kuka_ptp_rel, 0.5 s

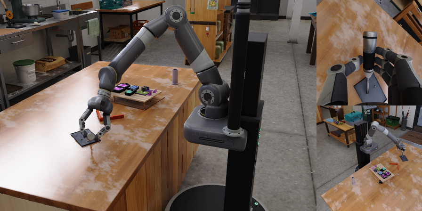R joints 16 28 45 115 20 33 -40, 523 349 89, 7 61 -79, 85 38 37, 28, tips 0 -27 176, 30 24 178, 0 24 177, -30 24 177. Torso joints 587. Base. Camera -206 1396 751, 34 -86 -39, -93 -36 -2

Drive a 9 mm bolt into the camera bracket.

PTP_REL {A1 1.37, A2 0.81, A3 -0.45, A4 -1.04, A5 -1.08, A6 1.55, A7 -1.50}
GRIP(12.7)
